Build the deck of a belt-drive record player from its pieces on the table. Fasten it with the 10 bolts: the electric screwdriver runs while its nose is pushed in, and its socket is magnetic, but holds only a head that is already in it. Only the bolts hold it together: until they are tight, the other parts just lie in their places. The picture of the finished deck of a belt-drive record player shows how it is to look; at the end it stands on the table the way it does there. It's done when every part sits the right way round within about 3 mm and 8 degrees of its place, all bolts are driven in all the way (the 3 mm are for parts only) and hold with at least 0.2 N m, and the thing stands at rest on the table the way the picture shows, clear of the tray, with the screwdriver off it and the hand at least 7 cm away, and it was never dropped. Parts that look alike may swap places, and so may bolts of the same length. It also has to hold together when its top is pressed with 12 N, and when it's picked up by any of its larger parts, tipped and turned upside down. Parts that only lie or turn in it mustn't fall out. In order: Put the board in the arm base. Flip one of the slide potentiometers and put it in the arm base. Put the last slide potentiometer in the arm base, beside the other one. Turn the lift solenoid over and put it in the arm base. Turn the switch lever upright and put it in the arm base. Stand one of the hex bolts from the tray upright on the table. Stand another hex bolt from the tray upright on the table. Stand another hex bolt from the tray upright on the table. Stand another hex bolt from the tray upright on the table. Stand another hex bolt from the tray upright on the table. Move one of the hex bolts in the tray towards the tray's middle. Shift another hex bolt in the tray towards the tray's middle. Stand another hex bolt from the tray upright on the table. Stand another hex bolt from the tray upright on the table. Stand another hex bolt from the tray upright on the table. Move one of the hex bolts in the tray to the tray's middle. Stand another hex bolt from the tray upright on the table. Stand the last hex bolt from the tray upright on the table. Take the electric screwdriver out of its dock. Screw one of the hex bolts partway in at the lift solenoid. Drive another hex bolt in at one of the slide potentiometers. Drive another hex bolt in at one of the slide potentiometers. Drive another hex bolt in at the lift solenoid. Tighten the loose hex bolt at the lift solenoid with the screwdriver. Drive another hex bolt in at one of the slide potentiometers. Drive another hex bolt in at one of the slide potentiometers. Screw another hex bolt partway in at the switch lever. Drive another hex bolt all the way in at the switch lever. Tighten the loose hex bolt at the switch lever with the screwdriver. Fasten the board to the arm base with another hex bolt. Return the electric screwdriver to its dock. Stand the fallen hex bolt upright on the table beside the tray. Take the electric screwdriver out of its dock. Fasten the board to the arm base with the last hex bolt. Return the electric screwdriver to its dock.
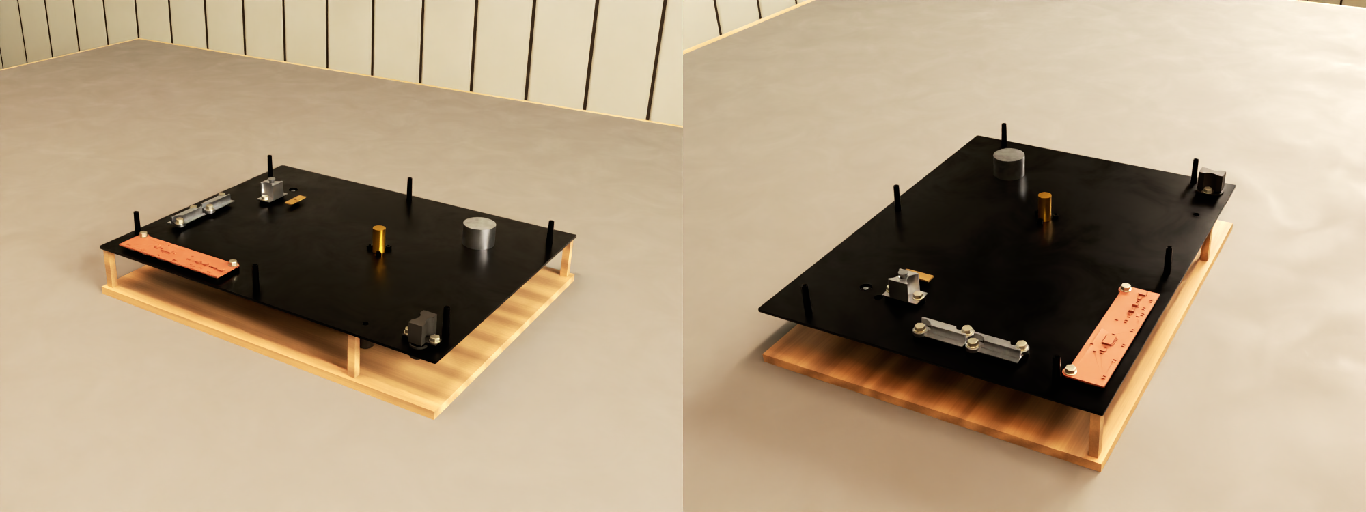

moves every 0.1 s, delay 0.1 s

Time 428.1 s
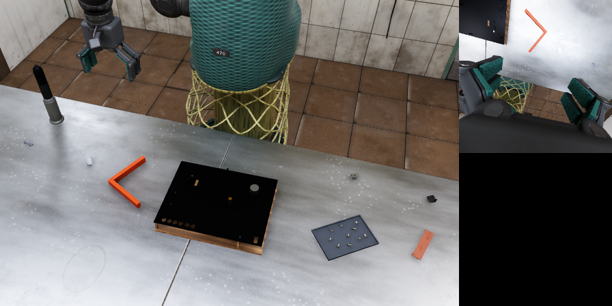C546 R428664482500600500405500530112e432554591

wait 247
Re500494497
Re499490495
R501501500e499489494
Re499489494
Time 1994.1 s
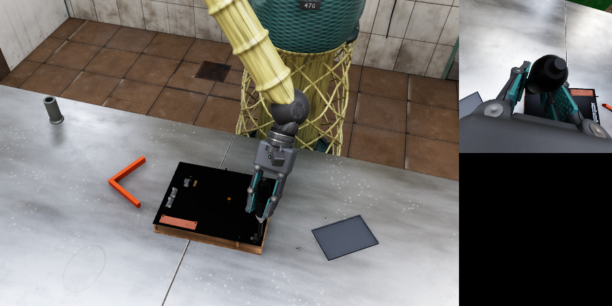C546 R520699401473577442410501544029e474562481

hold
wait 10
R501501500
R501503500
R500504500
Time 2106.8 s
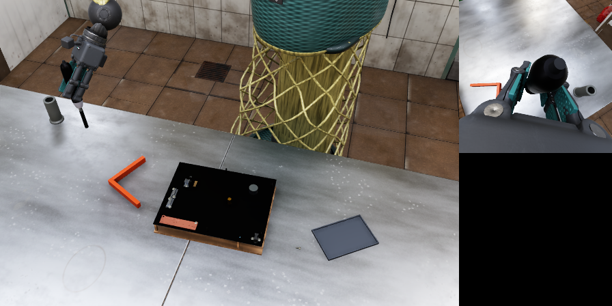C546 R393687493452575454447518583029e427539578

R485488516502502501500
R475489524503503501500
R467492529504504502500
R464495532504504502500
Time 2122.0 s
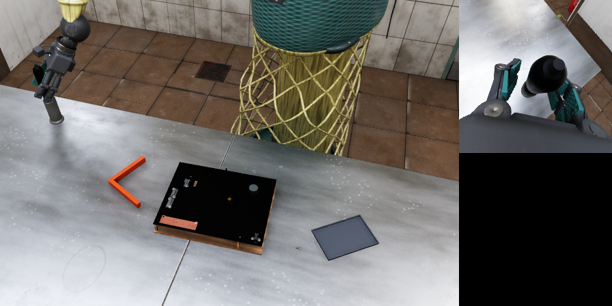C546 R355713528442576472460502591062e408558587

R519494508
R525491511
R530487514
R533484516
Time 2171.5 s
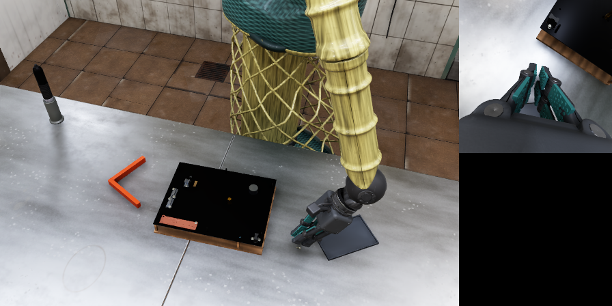C546 R548734403450587499498500600009e541573436

R497502498500505500500
R498501499500503500506
hold
R500500501
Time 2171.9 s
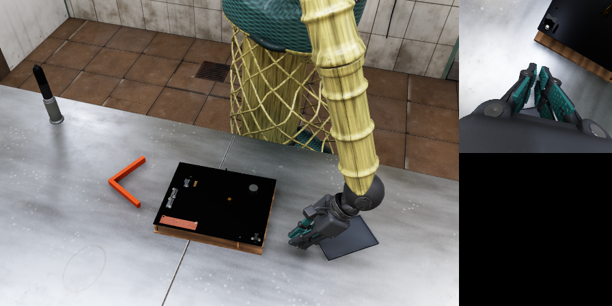C546 R547735402450586502504500600014e539575435

R501499501500500500497
hold
hold
hold
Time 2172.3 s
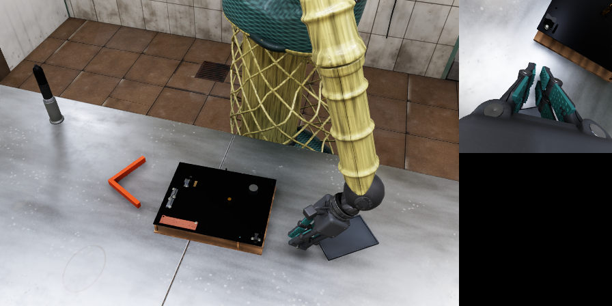C546 R547735402450586502504500600011e539575435

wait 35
R500500500
R499501500
R498503500
R497504501
R497504501
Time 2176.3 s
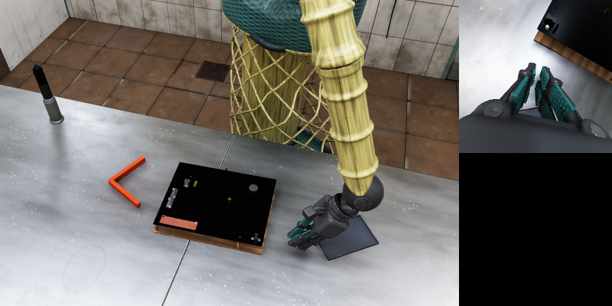C546 R546736402450586502504500600011e539576434

R497504501
R497504500
R498504500
R499504500
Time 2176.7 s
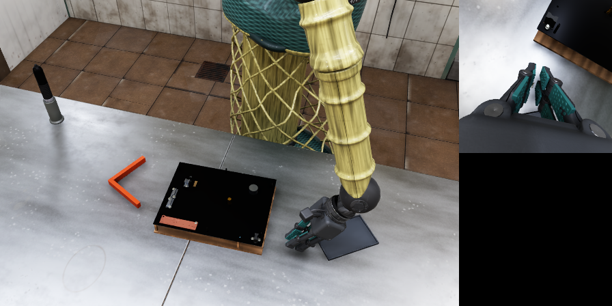C546 R545738402450586502504500600011e539577434

R500503501
R501502501
R501502500
R501502500
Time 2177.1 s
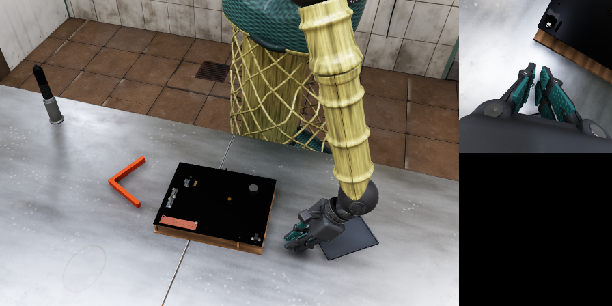C546 R545739403450586502504500600011e539578433

R501502500
hold
R500499500
hold
hold
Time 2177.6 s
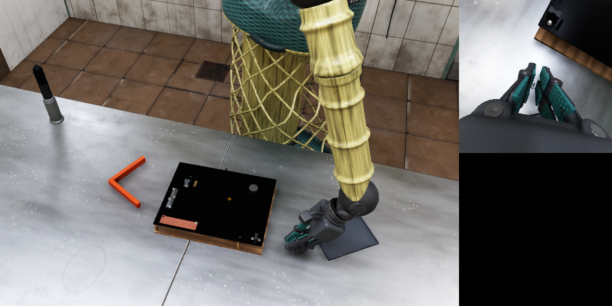C546 R545740402450586502504500600011e539579433

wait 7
R501500501
R501500502499500500497
hold
R500499501500500500500
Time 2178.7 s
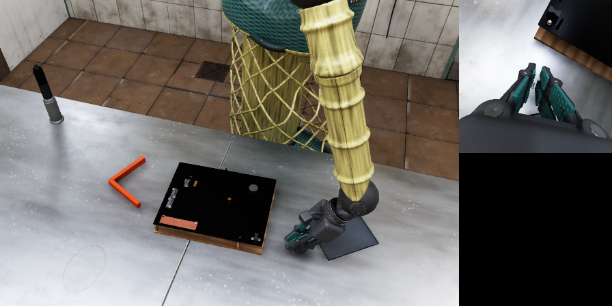C546 R545740403450586502504500600010e540579433

R500499500500500500497
hold
hold
hold
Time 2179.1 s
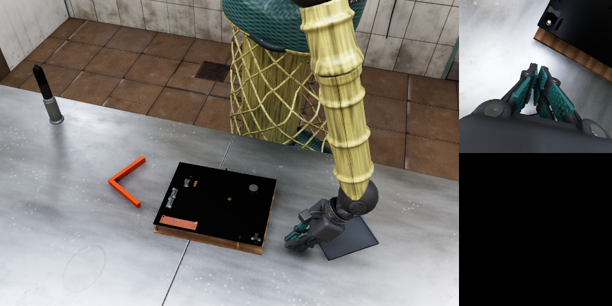C546 R545740403450586502504501600006e540579433

hold
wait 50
R501497500
R501495500
R500492501
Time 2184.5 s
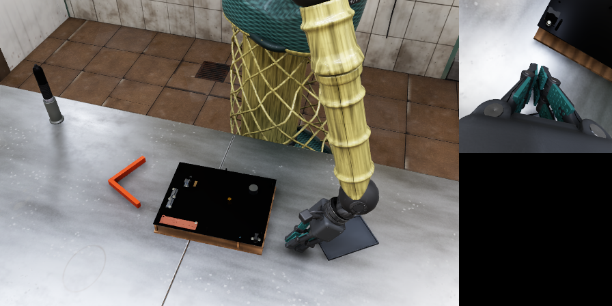C546 R545739402450586502504501600006e540578433

R499491501
R500490501
R501492501501499500500
R504493501501495500500
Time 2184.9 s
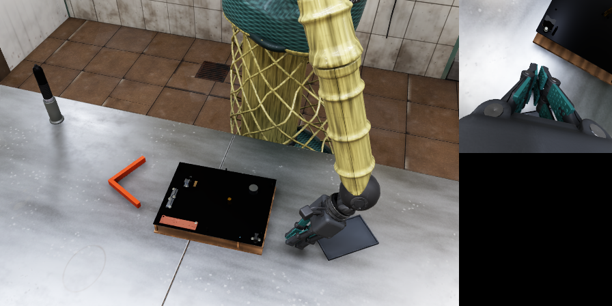C546 R545735403450587502504501600006e538576435

R506495501500491500500
R509496501499486500500
R510496502500483500500
R512497503500482500500
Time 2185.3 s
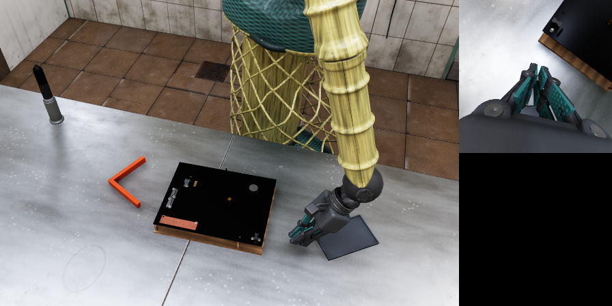C546 R548734403450587494488500599006e540573436

R511498503500482500500
R512498502500481500500e520492507
R512498502500481500500
R512498502500482500500
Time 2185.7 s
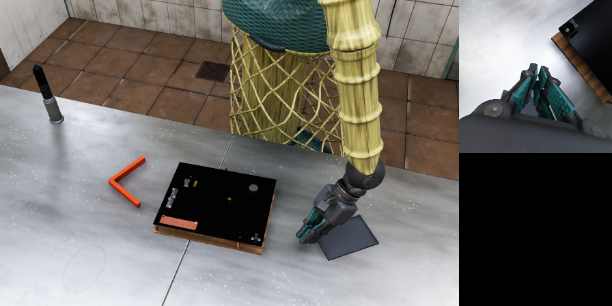C546 R553733404454587481461500592006e547569438

R511498502500482500500
R511499502500482500500
R511499502500481500500
R512499502500481500500
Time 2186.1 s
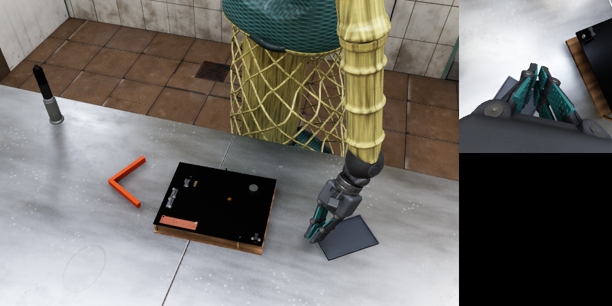C546 R557732404461587469438500579006e553567441

R512499502500482500500
R511500501500482499500
R511500501500481499500
R511499502499481500500
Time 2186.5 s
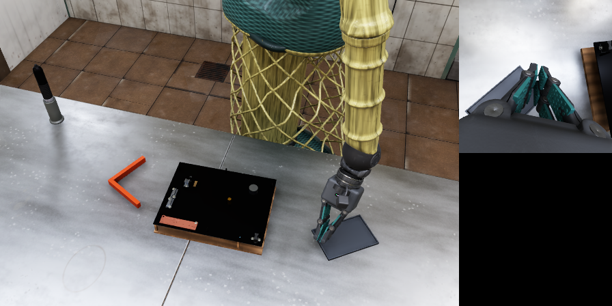C546 R562732405471587460419500558006e556565442

R511499503499482500500
R512500502500482500500
R512500502500481500500
R511500502500481499500
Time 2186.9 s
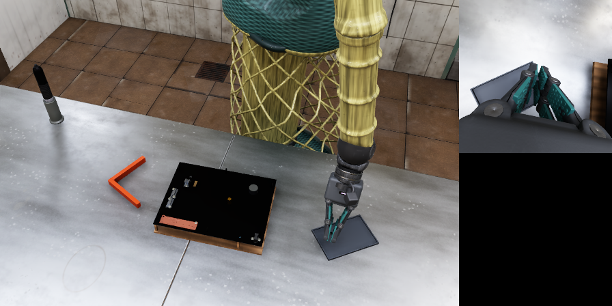C546 R567732405483586453406500534006e553565442

R511500502500481499500
R512500502500482500500
R513501502500482500500
R512501502500481500500
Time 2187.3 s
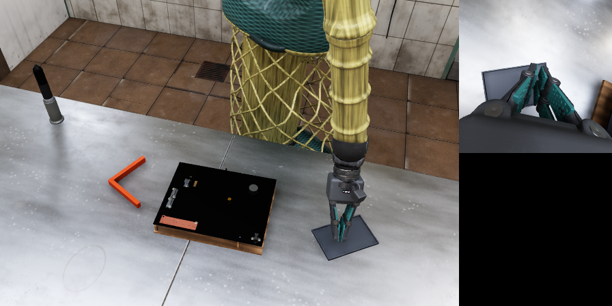C546 R572732406497587450400500507006e548565441

R511501503500481499500
R511501502500482499500
R510502502500485500500
R508502501500488500500
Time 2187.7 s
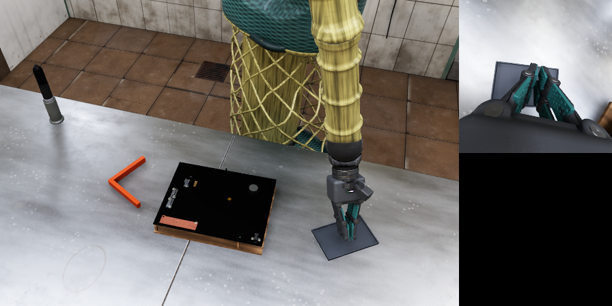C546 R577733407511587451402501480006e542566439

R506502501500491500500
R504502501500493500500
R502502501500495499500
hold
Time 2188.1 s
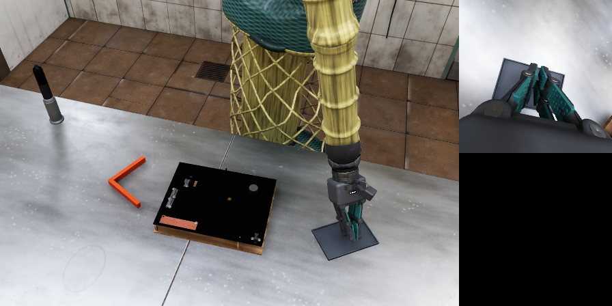C546 R580734407516587453405500468006e539568438

hold
hold
hold
hold
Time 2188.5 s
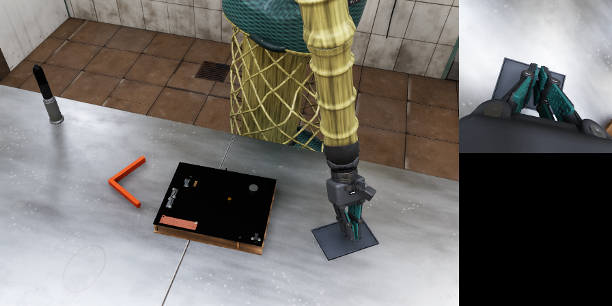C546 R580734407518586453406501467006e537568438

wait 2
R501501500
R501503500
R501504501
R501505501
